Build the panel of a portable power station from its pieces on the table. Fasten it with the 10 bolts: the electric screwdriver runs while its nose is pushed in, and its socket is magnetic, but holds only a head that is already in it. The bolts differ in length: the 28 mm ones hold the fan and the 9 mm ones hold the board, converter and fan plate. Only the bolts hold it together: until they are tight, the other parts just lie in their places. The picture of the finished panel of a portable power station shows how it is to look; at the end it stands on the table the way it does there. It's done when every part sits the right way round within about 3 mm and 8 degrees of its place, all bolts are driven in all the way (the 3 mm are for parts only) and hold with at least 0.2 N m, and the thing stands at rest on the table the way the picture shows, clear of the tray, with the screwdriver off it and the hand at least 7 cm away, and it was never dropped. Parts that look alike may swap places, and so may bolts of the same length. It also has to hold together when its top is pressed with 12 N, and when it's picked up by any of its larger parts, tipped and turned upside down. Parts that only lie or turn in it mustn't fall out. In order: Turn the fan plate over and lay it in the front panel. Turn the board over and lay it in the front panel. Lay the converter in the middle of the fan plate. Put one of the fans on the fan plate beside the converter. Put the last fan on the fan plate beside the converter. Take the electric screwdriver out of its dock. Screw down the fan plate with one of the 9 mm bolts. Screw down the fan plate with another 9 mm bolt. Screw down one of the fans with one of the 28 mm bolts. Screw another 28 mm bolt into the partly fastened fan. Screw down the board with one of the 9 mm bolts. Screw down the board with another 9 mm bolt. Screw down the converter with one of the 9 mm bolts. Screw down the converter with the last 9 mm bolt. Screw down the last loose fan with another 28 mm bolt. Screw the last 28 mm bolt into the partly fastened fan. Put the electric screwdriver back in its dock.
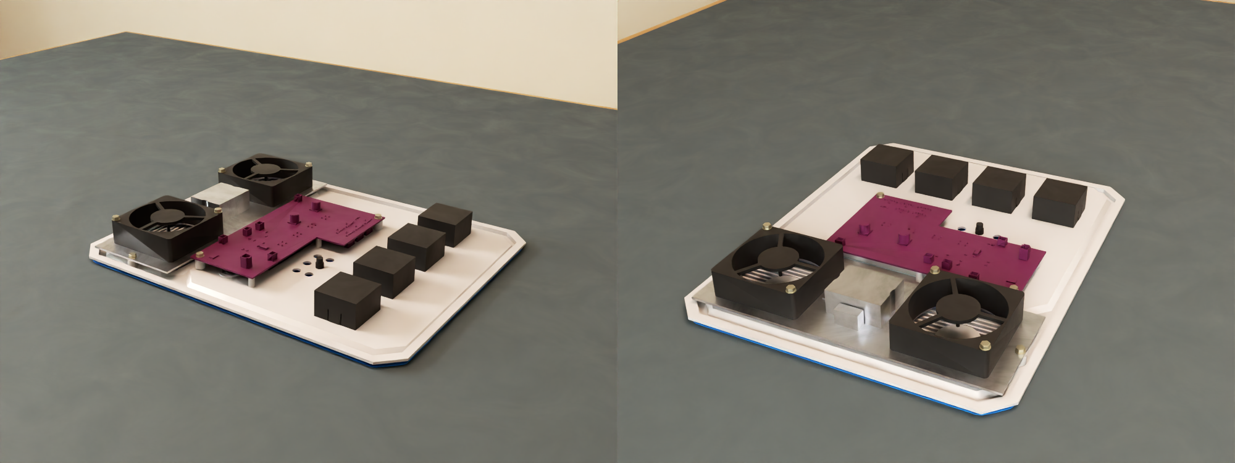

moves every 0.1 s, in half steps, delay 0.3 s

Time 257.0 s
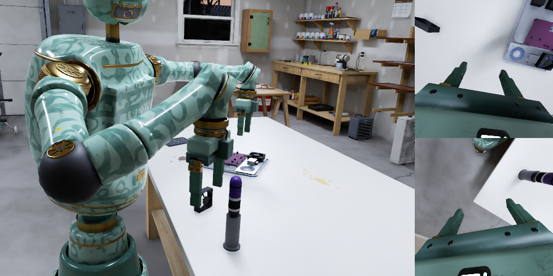C516 R505578412499600500540500592096e455549367 L536586563497600493545508589073e488537621

L484478452506534498500
L491486472503520501500
L495494489500508500500
hold
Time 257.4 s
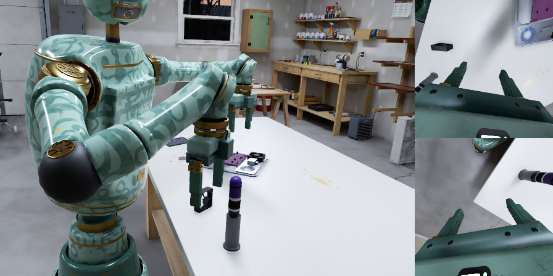C516 R505578412499600500540500592096e455549367 L531579548499600499576501565073e499537613

L500500500500500500500
hold
hold
L498498501 B503494504
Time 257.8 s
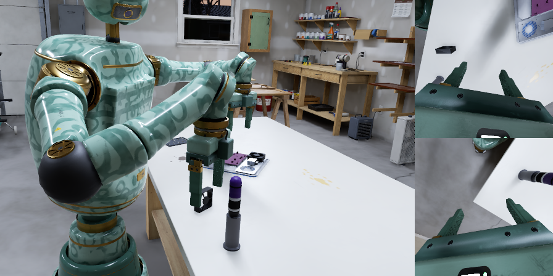C516 R505578412499600500540500592096e455549367 L531578546499600500579501561073e502536611

B509483512
B515472519
B519464525
B521459528
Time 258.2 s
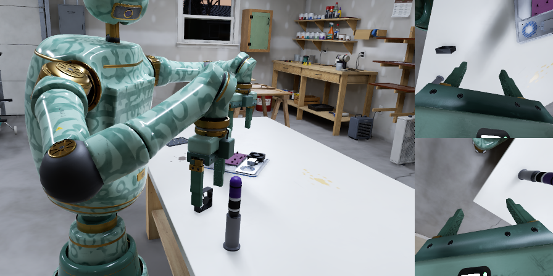C516 R506578412499600500540500592096e456550366 L531578546499600500579501561073e502536610

B522459529
B520464526
B515472520
B509482512
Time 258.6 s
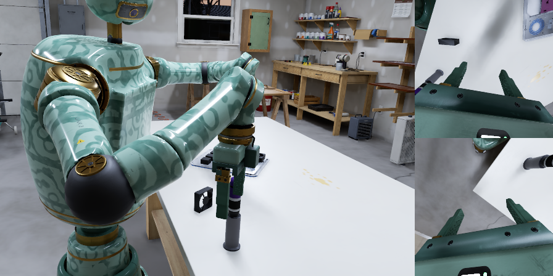C516 R518578400499600500532500595096e470550353 L532578536499600500574501567073e499536600

B504490506
B505485509
B510472519
B515460527
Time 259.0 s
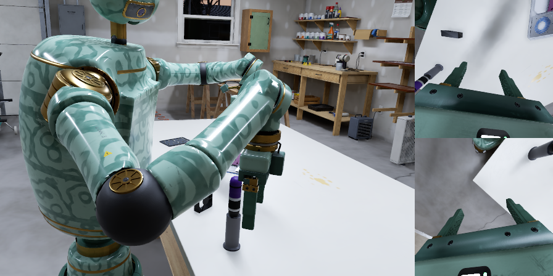C516 R527578394499600501527500596096e482549344 L534578530499600500570501571073e496536591

B517453531
B517454531
B515461528
B510472519
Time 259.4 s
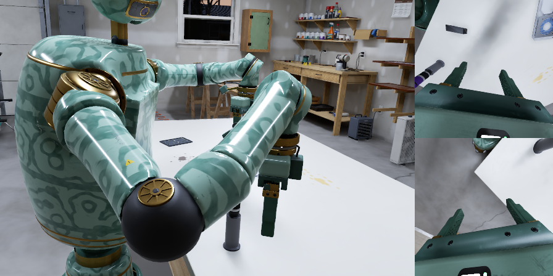C516 R536578387499600500521500598096e492549335 L534578523499600500566501575073e493536583

B504487508
hold
hold
hold
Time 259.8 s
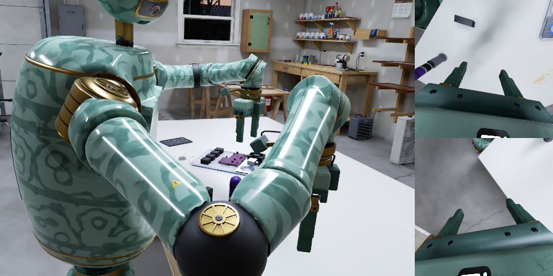C516 R545578380498600500515500599096e508549324 L535578516499600500561501580073e490536571

hold
hold
hold
hold
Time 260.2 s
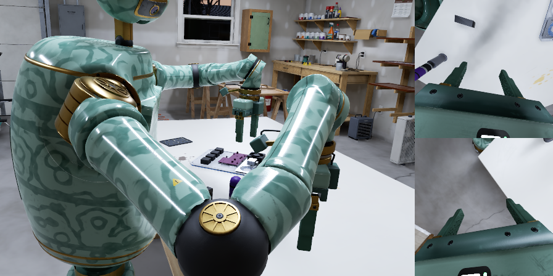C516 R546578380499600500514500599096e509549323 L535578516499600500560501580073e489536571

hold
hold
hold
hold
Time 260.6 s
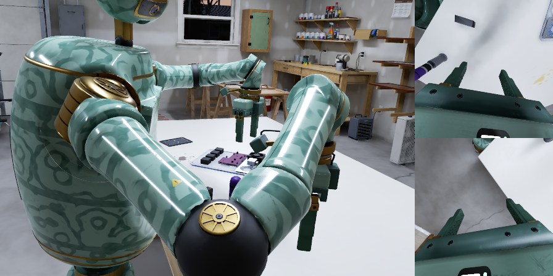C516 R545578380499600500514500599096e509549323 L535578516499600500560501580073e490536571

hold
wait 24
L496502498501500502508
L488512493502500511500
L477526487506502520500
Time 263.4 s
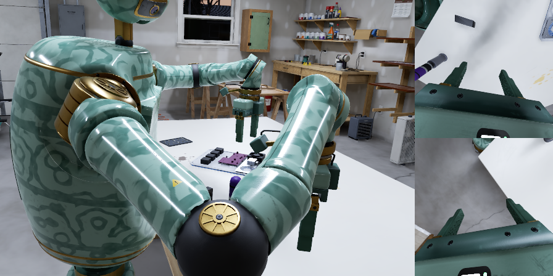C516 R545578380499600500514500599096e509549323 L535578516499600500560501580073e490536571

L464544479511502534500
L454560471517502542500
L451570468522504543500
L452576470527504540500
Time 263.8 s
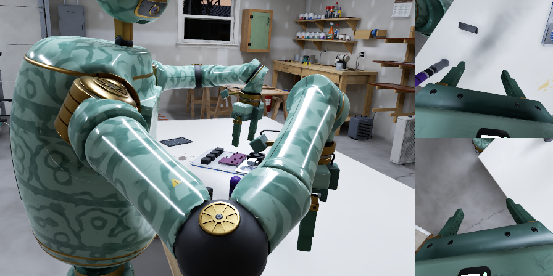C516 R545578380499600500514500599096e509549323 L531582514488599503561505579081e492536569

L455578473529504536500
L455578477531504532500
L461576478531506525500e549544430
L468570478530506519500
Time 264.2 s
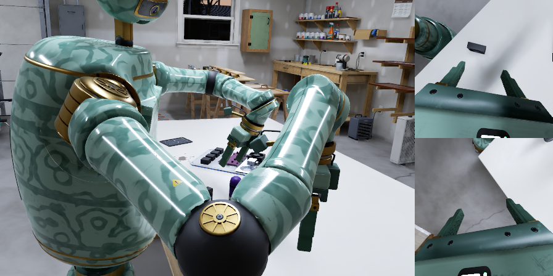C516 R545578380499600500514500599096e509549323 L521598507459589521560509579081e505539559

L477552484522504511500
L486532490513502505500
hold
L497504499
